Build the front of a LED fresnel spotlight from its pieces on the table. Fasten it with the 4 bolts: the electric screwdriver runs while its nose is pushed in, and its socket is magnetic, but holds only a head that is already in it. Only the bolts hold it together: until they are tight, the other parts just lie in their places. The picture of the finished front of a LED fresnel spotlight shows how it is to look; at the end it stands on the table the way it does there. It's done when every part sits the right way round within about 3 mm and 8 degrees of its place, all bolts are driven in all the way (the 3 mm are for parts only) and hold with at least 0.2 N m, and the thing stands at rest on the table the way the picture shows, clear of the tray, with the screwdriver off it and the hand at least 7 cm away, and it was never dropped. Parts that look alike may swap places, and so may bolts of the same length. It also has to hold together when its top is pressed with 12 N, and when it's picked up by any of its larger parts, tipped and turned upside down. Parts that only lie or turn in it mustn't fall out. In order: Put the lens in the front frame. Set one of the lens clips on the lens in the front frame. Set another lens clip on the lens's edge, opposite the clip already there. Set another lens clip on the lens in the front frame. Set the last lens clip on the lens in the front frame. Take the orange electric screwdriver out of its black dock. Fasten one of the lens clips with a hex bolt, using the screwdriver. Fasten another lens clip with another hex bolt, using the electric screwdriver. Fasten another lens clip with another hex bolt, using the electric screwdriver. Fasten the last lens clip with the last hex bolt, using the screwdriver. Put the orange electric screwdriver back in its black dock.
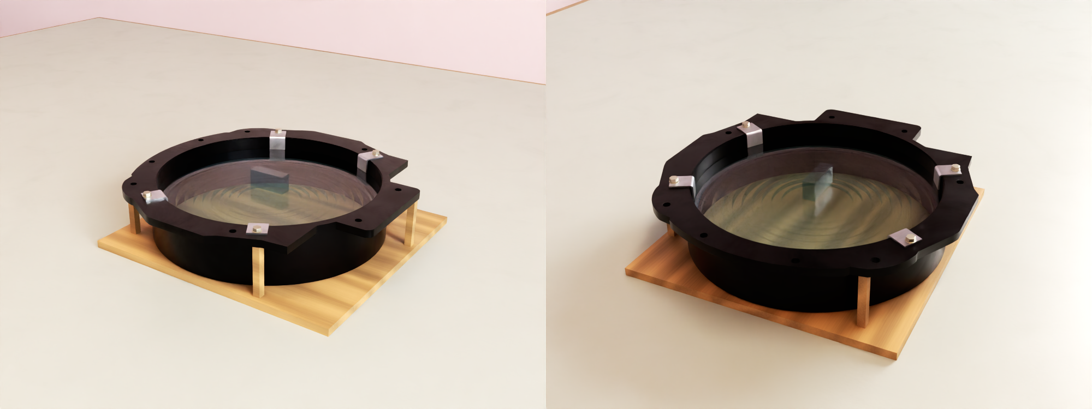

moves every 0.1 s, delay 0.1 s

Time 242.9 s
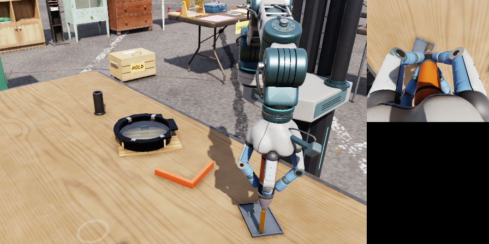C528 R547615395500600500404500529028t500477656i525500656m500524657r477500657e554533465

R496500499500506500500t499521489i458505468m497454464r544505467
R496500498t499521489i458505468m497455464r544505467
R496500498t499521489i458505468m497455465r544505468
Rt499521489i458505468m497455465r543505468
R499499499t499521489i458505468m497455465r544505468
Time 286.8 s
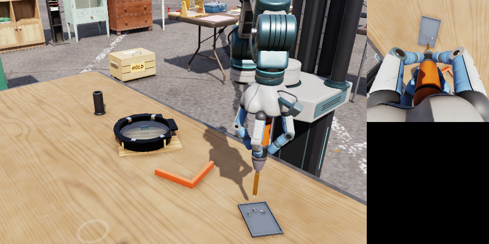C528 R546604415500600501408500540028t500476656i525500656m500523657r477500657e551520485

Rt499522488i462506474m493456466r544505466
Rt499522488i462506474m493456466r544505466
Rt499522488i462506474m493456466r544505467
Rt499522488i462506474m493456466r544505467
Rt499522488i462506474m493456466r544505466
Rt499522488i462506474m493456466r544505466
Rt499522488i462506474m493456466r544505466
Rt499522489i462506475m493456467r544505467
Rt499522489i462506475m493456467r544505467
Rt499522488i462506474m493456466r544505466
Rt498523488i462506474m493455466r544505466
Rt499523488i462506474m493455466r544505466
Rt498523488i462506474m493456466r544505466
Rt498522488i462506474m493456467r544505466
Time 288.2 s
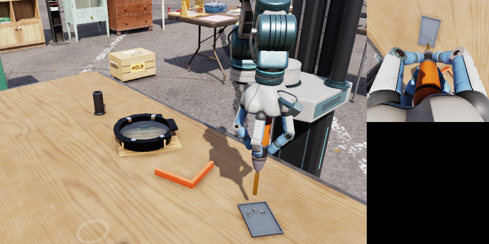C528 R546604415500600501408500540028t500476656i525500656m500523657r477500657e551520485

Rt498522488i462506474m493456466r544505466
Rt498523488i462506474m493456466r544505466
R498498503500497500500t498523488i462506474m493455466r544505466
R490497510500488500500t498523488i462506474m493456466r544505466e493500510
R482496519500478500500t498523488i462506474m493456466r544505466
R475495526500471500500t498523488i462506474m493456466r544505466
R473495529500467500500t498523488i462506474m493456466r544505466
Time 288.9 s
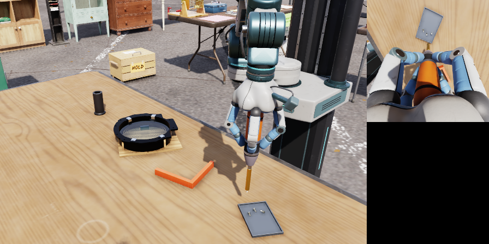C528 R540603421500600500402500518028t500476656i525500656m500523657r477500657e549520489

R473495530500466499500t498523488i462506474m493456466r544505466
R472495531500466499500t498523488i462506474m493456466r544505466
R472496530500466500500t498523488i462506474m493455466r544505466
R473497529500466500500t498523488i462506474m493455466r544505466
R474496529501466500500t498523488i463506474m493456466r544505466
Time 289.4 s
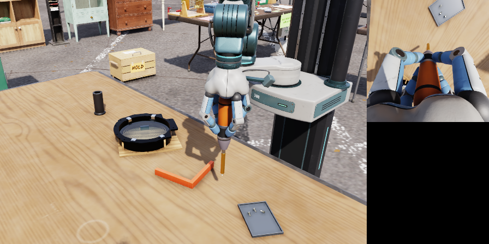C528 R525601437500600500410500456028t500476656i525500656m500523657r477500657e542516503

R473495529501465500500t498523488i463506474m493456467r544505466
R473496529500465500500t498523488i463506474m493456466r544505466
R473496529500466500500t498523488i462506474m493455466r544505466
R473495530500466501500t498523488i462506474m493455466r544505466
R473495529500466501500t498523488i462506474m493456466r544505466e493501521
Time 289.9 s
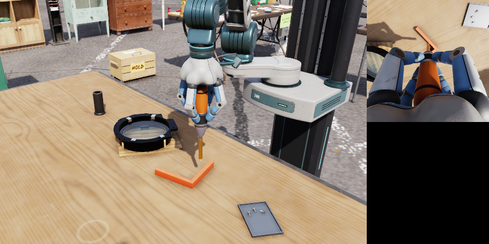C528 R510600452501600500455500410028t500476656i525500656m500523657r477500657e537513515

R473494529501466500500t498523488i462506474m493456467r544505466
R473494529501466500500t498523488i462506474m493456466r544505466
R473495528500466500500t498523488i462506474m493455466r544505466
R474496529500466500500t498523488i462506474m493456466r544505466
R474495529500465500500t498523488i462506474m493456466r544505466
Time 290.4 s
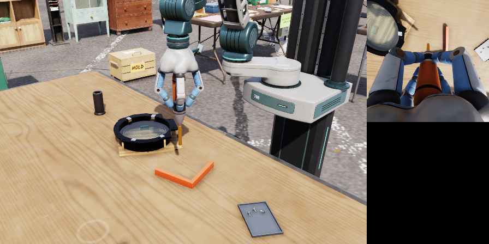C528 R497598466501600500512500401028t500476656i525500656m500523657r477500657e533513526

R475494528500466501500t498523488i462506474m493456466r544505466
R477496525500470501500t498523488i462506474m493456466r544505466
R482499521500475500500t498523488i462506474m493456466r544505466
R488504514501484500500t498523488i462506474m493456466r544505466
R493507507501492501500t498523488i463506474m493456466r544505466
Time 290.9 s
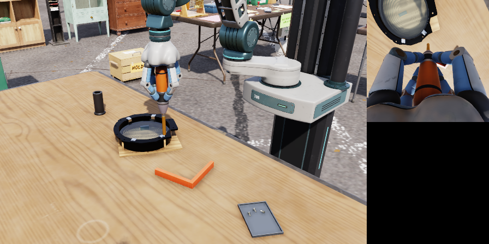C528 R483597481501600500567499425028t500476656i525500656m500523657r477500657e529513533

R498507503500497501500t498523488i463506474m493456466r544505466
R500504501t498523488i462506474m493456466r544505466
R501501501500500500500t498523488i462506474m493456466r544505466
Rt498523488i463506474m493456466r544505466
Rt498523488i463506474m493456466r544505466
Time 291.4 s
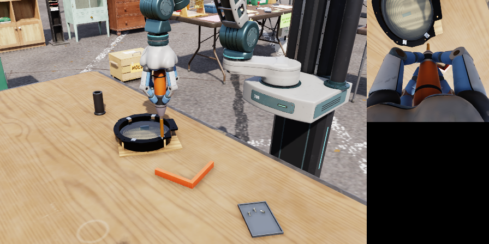C528 R482600482500600500570500429028t500476656i525500656m500523657r477500657e528514534

Rt498523488i463506474m493456466r544505466
Rt498523488i462506474m493456466r544505466
Rt498523488i462506474m493456466r544505466
Rt498523488i463506474m493456466r544505466
Rt498523488i463506474m493456466r544505466
Rt498523488i463505474m493456466r544505466
Rt498523488i463505474m493456466r544505466
Rt498523488i463505474m493456466r544505466
Rt498523488i463505474m493456466r544505466
Rt498523488i463505474m493456466r544505466
Rt498523488i463505474m493456466r545505466
Rt498523488i463505475m493456467r545505466
Rt498523488i463505474m493456466r544505466
Rt498523488i462505475m493455466r544505467
Rt498523488i462505474m493455466r544505466
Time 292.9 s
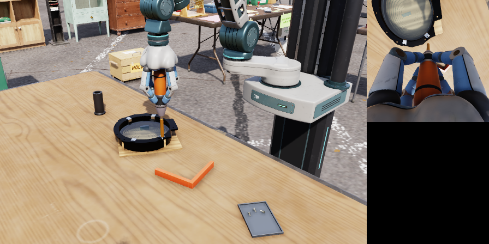C528 R482600482500600500570500429028t500476656i525500656m500523657r477500657e528514534

Rt498523488i463505474m493456466r544505466
Rt498523488i463505475m493456467r544505467
Rt498523488i463505475m493456467r544505467
Rt498523488i462505474m493456466r544505466
Rt498523488i462505474m493455466r544505466
Rt498523488i463505474m493456466r544505466
Rt498523488i463505475m493456467r544505467
Rt498523488i463505475m493456467r544505467
Rt498523488i462505474m493456466r544505466
Rt498523488i462505474m493455466r544505466
Rt498523488i463505474m493456466r544505466
Rt498523488i463505475m493456467r544505467
Rt498523488i463505475m493456467r544505467
Rt498523488i462505474m493456466r544505466
Rt498523488i462505474m493455466r544505466
Rt498523488i463505474m493456466r544505466
Rt498523488i463505475m493456467r544505467
Rt498523488i463505475m493456467r544505467
Rt498523488i463505474m493456466r544505466
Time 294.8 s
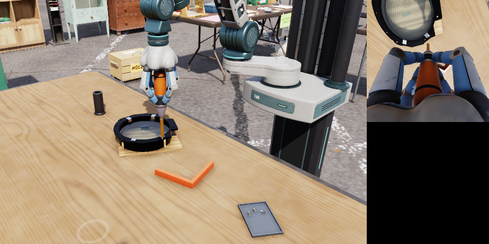C528 R482600482500600500570500429028t500476656i525500656m500523657r477500657e528514534

Rt498523488i462505475m493455466r544505466
Rt498523488i463505474m493456466r544505466
Rt498523488i463505475m493456467r544505467
Rt498523488i463505475m493456467r544505466
Rt498523488i463505474m493456466r544505466
Rt498523488i462505475m493455466r544505466
Rt498523488i463505474m493456466r544505466
Rt498523488i463505475m493456467r544505466
Rt498523488i463505475m493456467r544505466
R500499501t498523488i463505474m493456466r544505466
R500499507t498523488i462505475m493455466r544505466
R500499512t498523488i463505474m493456466r544505466
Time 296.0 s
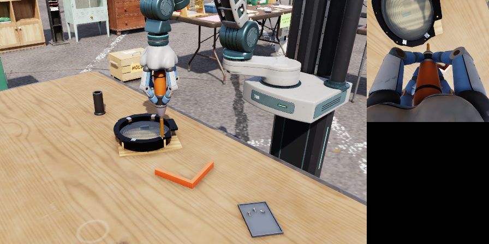C528 R482600482500600500570500429028t500476656i525500656m500523657r477500657e528514534

R499499515t498523488i463505475m493456467r544505466
R499500514t498523488i463505475m493456467r544505466
R500500510t498523488i463505475m493456466r544505466
R501500506t498523488i462505475m493455466r544505466
R500501502t498523488i462505474m493456466r544505466
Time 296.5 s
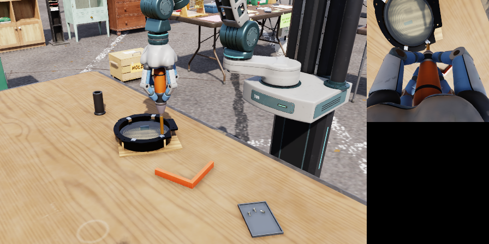C528 R482601489500600500570500429028t500476656i525500656m500523657r477500657e530512538

R499501500t498523488i463505475m493456467r544505466
R500501500t498523488i463505475m493456467r544505466
Rt498523488i463505475m493456466r544505466
Rt498523488i463505475m493456467r544505467
Rt498523488i463505475m493456467r544505467
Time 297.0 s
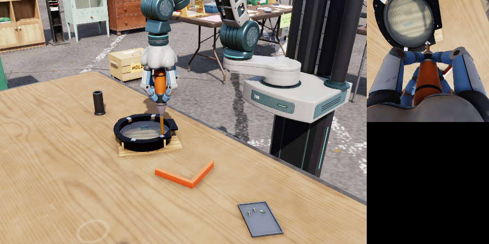C528 R482602489500600500570500429028t500476656i525500656m500523657r477500657e529513538

Rt498523488i463505474m493456466r544505466
Rt498523488i463505475m493456466r544505466
Rt498523488i463505475m493456467r544505467
Rt498523488i463505475m493456467r544505467
R500499500t498523488i463505475m493456467r544504467
R500497500t498523488i463505475m493456466r544504466
R501496499t498523488i463505475m493456466r544504466
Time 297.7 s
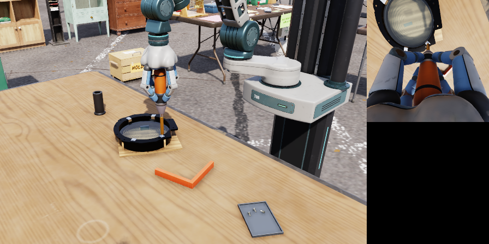C528 R482602489500600500570500429028t500476656i525500656m500523657r477500657e529513538

R502497499t498523488i462505475m493456467r544504466
R502499499t498523488i462505475m493456467r544504466
R501501500t498523488i463505475m493456466r544504466
R500501500t498523488i463505475m493455466r544504466
R500501500t498523488i463505475m493456466r544504466
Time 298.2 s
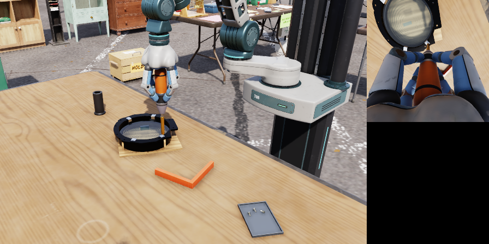C528 R483602489500600500570500429028t500476656i525500656m500523657r477500657e530512538

R500501500t498523488i462505475m493456467r544504466
Rt498523488i463505475m493456467r544504466
Rt498523488i463505475m493456467r544504467
Rt498523488i463505475m493456467r544504467
Rt498523488i463505475m493456467r544504467
Rt498523488i463505475m493456467r544504467
R500500500t498523488i463505475m493456467r544504467
R500498500t498523488i463505475m493456467r544504467
R499497500t498523488i463505475m493456467r544504467
Rt498523488i462505475m493455466r545504466
Rt498523488i462505475m493455466r545504466
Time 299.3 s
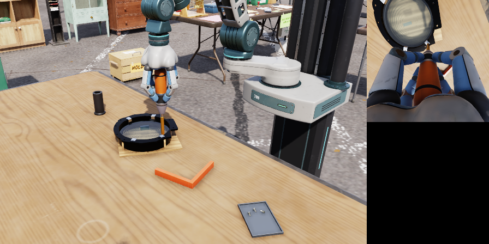C528 R482601489501600500570500429028t500476656i525500656m500523657r477500657e530512538

Rt498523488i462505475m493456467r544504466
R501500499t498523488i462505475m493456467r544504467
R500501500t498523488i462505475m493456467r544504467
R500501500t498523488i463505475m493456467r544504466
Rt498523488i463505475m493456467r544504466
Rt498523488i462505475m493456467r544504466
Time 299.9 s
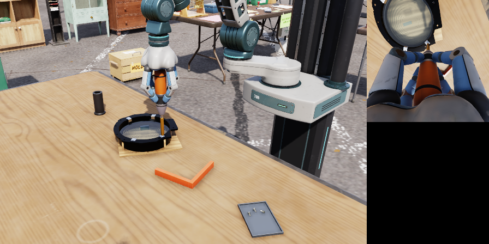C528 R482602489500600500570500429028t500476656i525500656m500523657r477500657e529513538

Rt498523488i462505475m493456467r544504466
Rt498523488i462505475m493456467r544504466
Rt498523488i462505475m493456467r544504466
Rt498523488i462505475m493456467r544504466
R501498500t498523488i462505475m493456467r544504466
Rt498523488i462505475m493456467r544504466
R501500500t498523488i462505475m493456467r544504466
Rt498523488i462505475m493456467r544504466
R501500500t498523488i462505475m493456467r544504466
R501500500t498523488i462505475m493456467r544504466
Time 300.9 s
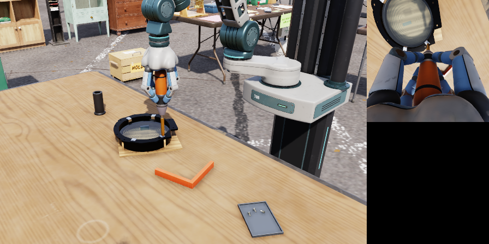C528 R483603489500600500570500429028t500476656i525500656m500523657r477500657e529513538

Rt498523488i462505475m493456467r544504466
R500499500t498523487i462505474m493456466r544504466
Rt498523487i462505474m493456466r544504466
Rt498523488i463505475m493456467r544504467
Rt498523488i463505475m493456467r544504466
Rt498523488i462505475m493456467r544504466
R500500500t498523488i462505475m493456467r544504466
R500502500t498523488i462505475m493456467r544504466
R500503500t498523488i462505475m493456467r544504467
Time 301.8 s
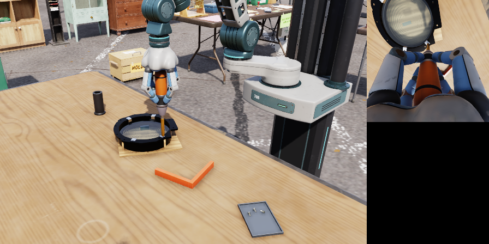C528 R483603489500600500570500429028t500476656i525500656m500523657r477500657e529513538

R500503500t498523487i462504474m493456467r544504466
R500503500t498523487i462504474m493456467r544504466
Rt498523488i463504475m493456468r544504467
R500503500t498523488i463504475m493457468r544504467
Rt498523488i462504475m493456468r544504467
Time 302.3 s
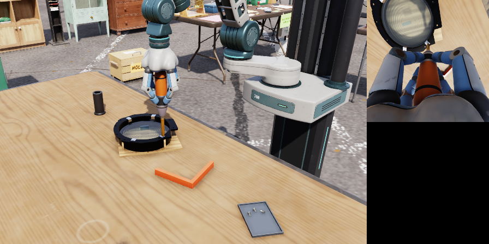C528 R483603489500600500570500429028t500476656i525500656m500523657r477500657e529513537

R500504500t498523488i462504475m493456467r544504466
Rt498523488i462504475m493456467r544504466
Rt498523488i462504475m493456468r544504467
Rt498523488i462504475m493457468r544504467
R500503500t498523488i462504475m493456468r544504467
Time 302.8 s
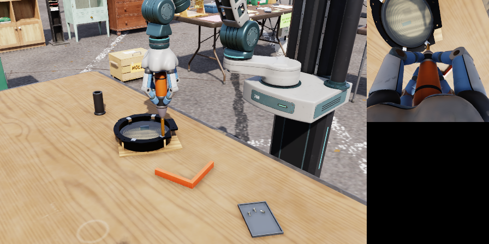C528 R483604489500600500570500429028t500476656i525500656m500523657r477500657e529513537

R500504500t498523488i462504474m493456467r544504466
Rt498523488i462504474m493456467r544504466
Rt498523488i462504475m493456468r544504467
Rt498523488i462504475m493457468r544504467
Rt498523488i462504475m493456468r544504467
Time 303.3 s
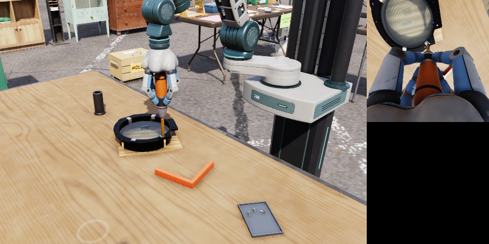C528 R483604489500600500570500429028t500476656i525500656m500523657r477500657e529513537

R500504500t498523488i462504474m493456467r544504466
Rt498523488i462504474m493456467r544504466
Rt498523488i462504475m493456468r544504467
Rt498523488i462504475m493457468r544504467
Rt498523488i462504475m493456468r544504467
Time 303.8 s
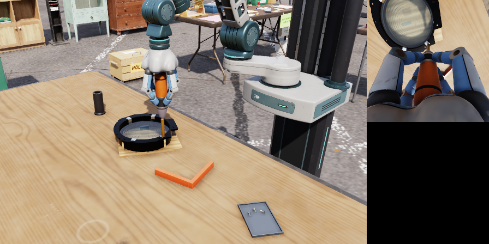C528 R483604489500600500570500429028t500476656i525500656m500523657r477500657e529513537

R500504500t498523488i462504474m493456467r544504466
Rt498523488i462504474m493456467r544504466
Rt498523488i462504475m493456468r544504467
Rt498523488i462504475m493457468r544504467
Rt498523488i462504475m493456467r544504466
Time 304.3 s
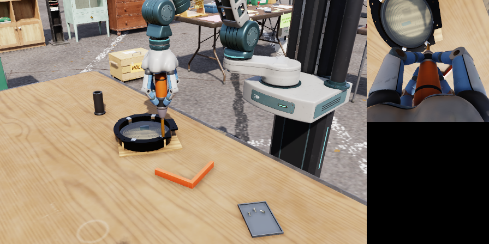C528 R483605489500600500570500429028t500476656i525500656m500523657r477500657e529513537

Rt498523488i462504475m493456467r544504466
Rt498523488i462504475m493457468r544504467
Rt498523488i462504475m493457468r544504467
Rt498523488i462504475m493457468r544504467
Rt498523488i462504475m493456468r544504467
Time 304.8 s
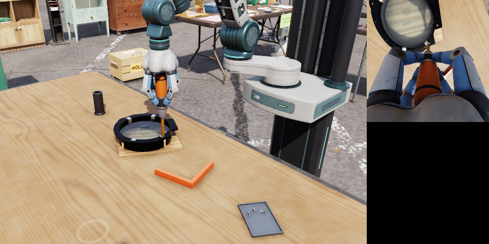C528 R483605489500600500570500429028t500476656i525500656m500523657r477500657e529513537

Rt498523488i462504475m493456468r544504467e505486485
Rt498523488i462504475m493456468r544504467
R501502498t498523488i462504475m493458470r544504467
R501499501t498523488i462504475m493456467r544504466
R500498501t498523488i462504475m493456467r544504467
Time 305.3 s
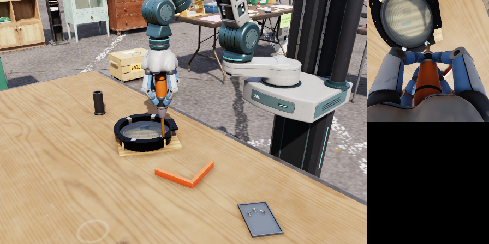C528 R483604489500600500570500429028t500476656i525500656m500523657r477500657e530509534

R500497499t498523488i462504475m493457468r544504467
R500495500t498523488i462504475m493457468r544504467
R500494500t498523488i462504475m493456467r545504466
R500493500t498523487i462504474m493455466r545504465
R500494500t498523488i462504475m493456467r544504466
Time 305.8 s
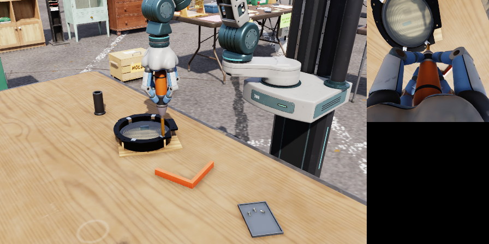C528 R483602489500600500570500429028t500476656i525500656m500523657r477500657e531509534

R500496500t498523488i462504475m493456468r544504467
R500497501t498523488i462504475m493456468r544504466
Rt498523488i462504475m493456467r545504466
Rt498523488i462504475m493456467r545504466
Rt498523488i462504475m493456467r544504466
Rt498523488i462504475m493456467r544504466
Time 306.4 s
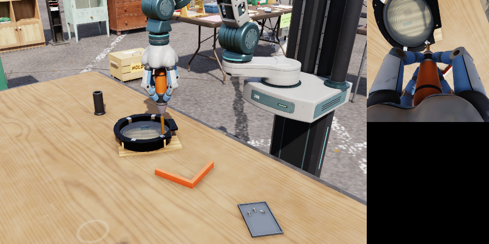C528 R483601489500600500570500429028t500476656i525500656m500523657r477500657e531509535

Rt498523488i462504475m493456467r544504466
Rt498523488i462504475m493456467r545504466
Rt498523488i462504475m493456467r545504466
Rt498523488i462504475m493456467r544504466
Rt498523488i462504475m493456467r544504466
Rt498524488i462504475m493456467r544504466
Rt498524488i462504475m493456467r545504466
Rt498524487i462504474m493456467r545504465
Rt498524488i462504475m493456467r544504466
Rt498524487i462504474m493456467r544504466
Rt498524488i462504475m493456467r544503466
Rt498524487i462504474m493456467r545503465
Rt498524487i462504474m493456467r545503465
Rt498524488i462504475m493456467r544503466
Rt498524487i462504474m493456467r544503466
Rt498524488i462504475m493456467r544503466
Rt498524487i462504474m493456467r545503465
Rt498524487i462504474m493456467r545503465
Rt498524487i462504474m493456467r544503466
Rt498524487i462504474m493456467r544503466
Rt498524487i462504475m493456467r544503466
Rt498524487i462504474m493456467r545503465
Rt498524487i462504474m493456467r545503465
Rt498524487i462504474m493456467r544503466
Rt498524487i462504474m493456467r544503466
Rt498524487i462504475m493456467r544503466
Rt498524487i463504474m493456467r545503465
Rt498524487i463504474m493456467r545503465
Rt498524487i462504475m493456467r544503466
Rt498524487i462504475m493456467r544503466
Rt498524487i462504475m493456467r544503466
Rt498524487i462504474m493456467r545503465
Rt498524487i462504474m493456467r545503465
Rt498524487i463504475m493456467r544503466
Rt498524487i463504475m493456467r544503466
Rt498524487i462504475m493456467r544503466
Rt498524487i462504474m493456467r545503465
Rt498524487i462504474m493456467r545503465
Rt498524487i463504475m493456467r544503466
Rt498524487i463504475m493456467r544503466
Rt498524487i462504475m493456467r544503466
Rt498524487i462504475m493456467r545503465
Rt498524487i463504474m493456467r545503465
Rt498524487i463504475m493456467r544503466
Rt498524487i462504475m493456467r544503466
Rt498524487i462503475m493456467r544503466
Rt498524487i463503474m493456467r545503465
Rt498524487i463503474m493456467r545503465
R501496498t498524487i463503475m493456467r544503466
R504492495500502500500t498524487i463503475m493456467r544503466
R508489489500505500500t498524487i463503475m493456467r545503466
R515490479500510500500t498524487i463503475m493456467r545503465
R521493469500514500500t498524487i462503474m493456467r545503465
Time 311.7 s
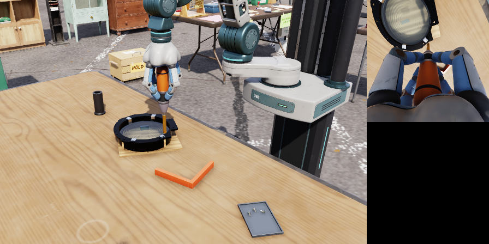C528 R485598485500600500566500425028t500476656i525500656m500523657r477500657e533508534

R525497462500517500500t498524487i462503475m493456467r544503466
R527498459500518500500t498524487i463503475m493456467r544503466
R528498459500519500500t498524487i463503475m493456467r545503466
R529498459500519500500t498524487i463503475m493456467r545503465
R528500459500519500500t498524487i463503475m493456467r545503465
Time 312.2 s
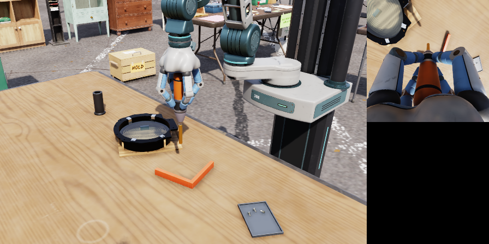C528 R499597465500600501538501407028t500476656i525500656m500523657r477500657e537508523

R528501459499519500500t498524487i463503475m493456467r544503466
R528501461499519499500t498524487i463503475m493456467r544503466
R529500462500518499500t498524487i463503475m493456467r545503465
R528500460500519500500t498524487i463503475m493456467r545503465
R528502459499519500500t498524487i463503475m493456467r545503465
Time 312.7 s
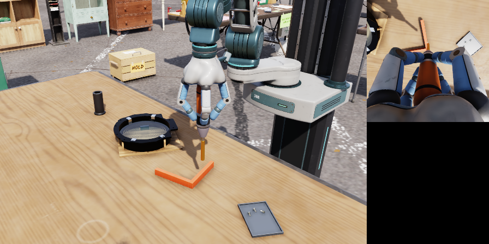C528 R515598443501600501503501400028t500476656i525500656m500523657r477500657e541510508

R528507460499519500500t498524487i463503475m493456467r544503466
R527512462500519500500t498524487i463503475m493456467r545503465
R527516463500518500500t498524487i463503475m493456467r545503465
R526518465499518500500t498524487i463503475m493456467r545503465
R524518467499518500500t498524487i463503475m493456467r545503465
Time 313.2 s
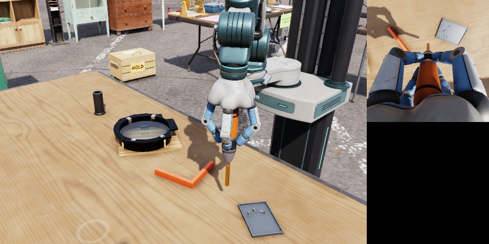C528 R530605422501600501468501405028t500476656i525500656m500523657r477500657e547515489

R520516471499516500500t498524487i463503475m493456467r545503465e508515474
R514512478499511501500t498524487i463503475m493456467r545503465
R508506487499507501500t498524487i463503475m493456467r545503465
R503500494t498524487i463503475m493456467r545503465
Rt498524487i463503475m493456467r545503465
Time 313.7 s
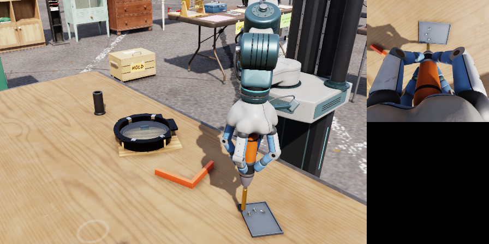C528 R538612410500600500448500415028t500476656i525500656m500523657r477500657e551522477

Rt498524487i463503475m493456467r545503465
Rt498524487i463503475m493456467r545503465
Rt498524487i463503475m493456467r545503465
Rt498524487i463503475m493456467r545503465
Rt498524487i463503475m493456467r545503465
Rt498524487i463503475m493456467r545503465
Rt498524487i463503475m493456467r545503465
Rt498524487i463503475m493456467r545503465
Rt498524487i463503475m493456467r545503465
Rt498524487i463503475m493456467r545503465
Rt498524487i463503475m493456467r545503465
Rt498524487i463503475m493456467r545503465
Rt498524487i463503475m493456467r545503465
Rt498524487i463503475m493456467r545503465
Rt498524487i463503475m493456467r545503465
Rt498524487i463503475m493456468r545503466
Rt498525487i463503475m493456468r545503466
Rt498525487i463503475m493456467r545503465
Rt498525487i463503475m493456467r544503466
Rt498525487i463503475m493456468r544503466
Rt498525487i463503475m493456468r545503466
Rt498525487i463503475m493456468r545503465
Rt498525486i463503474m493456467r545503465
Rt498525487i463503475m493456468r544503466
Rt498525487i463503475m493456468r544503466
Rt498525487i463503475m493456468r545503466
Rt498525487i463503475m493456468r545503465
Rt498525486i463503474m493456467r545503465
Rt498525487i463503475m493456468r544503466
Rt498525487i463503475m493456468r544503466
Rt498525487i463503475m493456468r545502466
Rt498525486i463503475m493456467r545502465
Rt498525486i463503474m493456467r545502465
Rt498525487i463503475m493456468r544502466
Rt498525487i463503475m493456468r544502466
Rt498525487i463503475m493456468r545502466
Rt498525486i463503475m493456467r545502465
Rt498525486i463503474m493456467r545502465
Rt498525487i463503475m493456468r544502466
Rt498525487i463503475m493456468r544502466
Rt498525487i463503475m493456468r545502466
R502499501t498525486i463503475m493456467r545502465
R506501501t498525486i463503475m493456467r545502465
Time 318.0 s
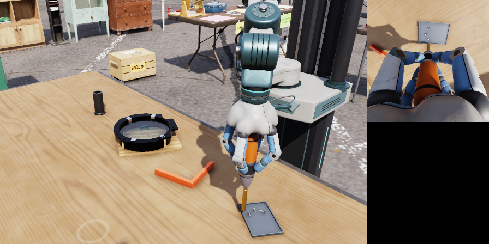C528 R538612410500600500448500415028t500476657i525500656m500523657r477500657e551522477

R509502502t498525487i463503475m493456468r544502466
R510502502t498525487i463503475m493456468r544502466
R508502501t498525486i463503474m493456467r545502465
R504502501t498525487i463503475m493456468r545502465
R502502501t498525487i463503475m493456468r544502466
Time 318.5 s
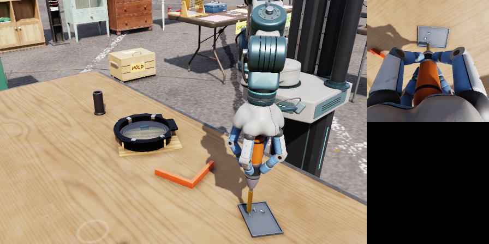C528 R542613410500600500448500415028t500476656i525500656m500523657r477500657e553521477

R500502500t498525487i463503475m493456468r544502466
R500501500t498525486i463503474m493456467r545502465
R500500500t498525487i463503475m493456468r545502465
R500500500500501499500t498525487i463503475m493456468r544502466
R500500500500503499500t498525487i463503475m493456468r544502466
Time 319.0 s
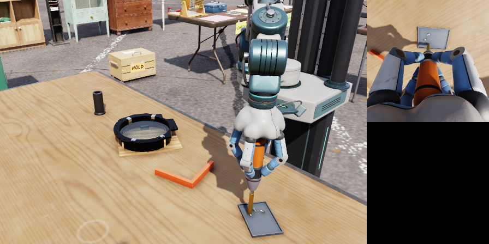C528 R542615410500600500448500415028t500476656i525500656m500523657r477500657e553521476

R500500500500508500500t498525486i463503475m493456468r544502466
R500499501500517500500t498525487i463503475m493456468r544502466
R500499500500523500500t498525487i463503475m493456468r544502466
R500499499500523500500t498525486i463503475m493456468r545502465
R500499497500519500500t498525486i463502475m493456468r545502465
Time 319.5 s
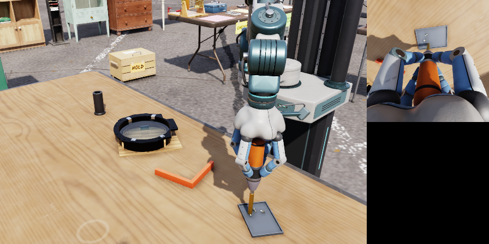C528 R542615410500600500430500429028t500476657i525500656m500523657r477500657e553521476

R499499494500512500500t498525487i463502475m493456468r544502466
R499500491500505500500t498525486i463502475m493456468r544502466
R500500490t498525487i463502475m493456468r544502466
R500500490t498525486i463502475m493456468r544502466
R500500491t498525486i463502475m493456468r544502466
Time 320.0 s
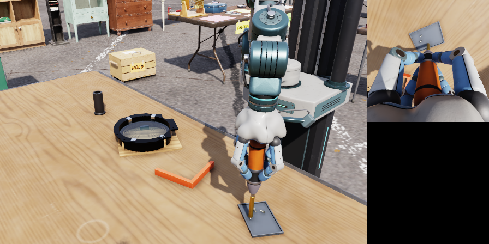C528 R542615407500600500417501444028t500476656i525500656m500523657r477500657e554523473

R500500490t498525486i463502475m493457468r544502466
R500500490t498525487i463502475m493457468r544502466
R500500490t498525486i463502475m493457468r544502466
R500500490t498525486i463502475m493457468r544502466
R500500490t498525487i463502475m493457468r544502466
